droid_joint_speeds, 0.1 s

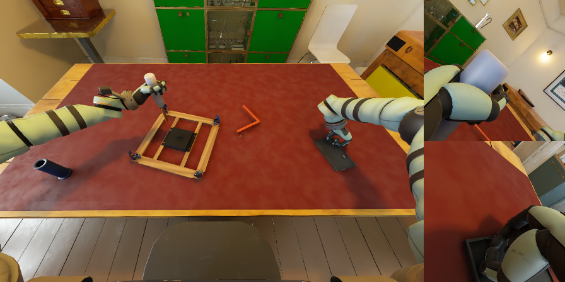R joints 86 59 -120 53 -113 96 -68, 505 -544 0, -5 -5 -100, -62 -78 7, 0, tips 15 34 88, 16 46 90, 5 37 57. L joints 65 69 -69 90 15 44 131, 564 144 242, -24 -97 6, -97 23 -5, 0, tips 31 -55 86, 16 -29 61, 5 -28 60. Torso joints 194. Base. Head 0 46. Camera 170 0 540, 55 0 -84, 0 -100 0

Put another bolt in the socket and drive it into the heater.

[0.00, 0.00, 0.00, 0.00, 0.00, 0.00, 0.00, 1.00, -0.001, 0.012, -0.002, -0.002, -0.011, 0.000, 0.000, 0.000, 0.000, 0.00, 0.00, 0.00, 0.00, 0.00, 0.00, 0.00, 1.00, 0.000, -0.001, -0.011, 0.000, 0.000, 0.000, 0.000, 0.000, 0.000, 0.000, 0.000, 0.000, 0.00, 0.00, 0.00]
